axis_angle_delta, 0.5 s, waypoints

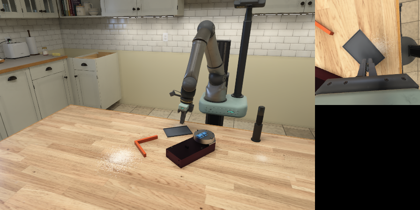R 478 -140 68, -2 -15 -99, -100 7 1, 6. Base. Camera 1518 95 608, -87 -32 -38, -34 94 -2

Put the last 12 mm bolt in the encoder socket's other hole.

position: 1.4 1.9 1.7; rotation: -0.26 0.10 -0.96 32.1; gripper: 0.0
